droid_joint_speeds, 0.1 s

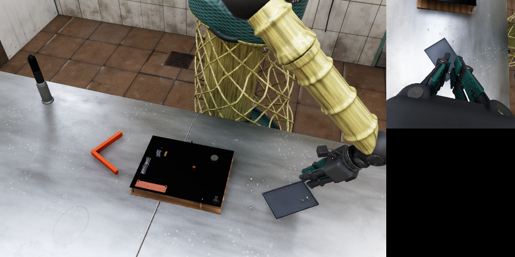R joints 114 28 31 92 123 76 7, 703 -294 887, -43 -26 -87, -52 85 0, 11. Torso joints 700. Base. Camera 1094 -893 1762, -60 33 -73, 48 88 0

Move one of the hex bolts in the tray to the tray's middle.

[-0.19, -0.04, -0.01, -0.09, -0.06, -0.13, 0.01, 0.90, -0.001, 0.000, 0.000, 0.00]
